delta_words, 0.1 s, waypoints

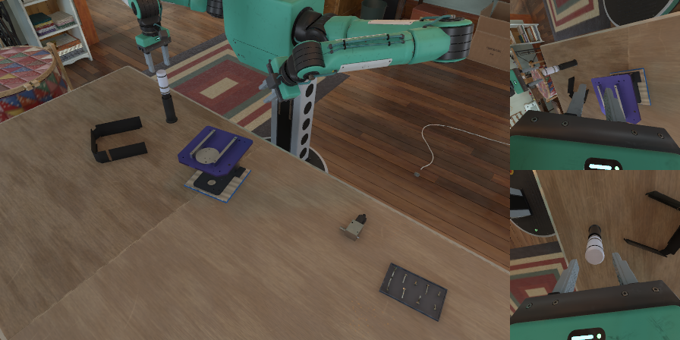R -359 637 1190, 0 100 0, -66 0 -75, 58. L 21 581 907, -49 74 46, 31 64 -70, 31. Base. Camera 883, -1 70 71, 100 2 0

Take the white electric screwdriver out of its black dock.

R right 1 down 39 tipaway 0 L right 0 tipnear 1
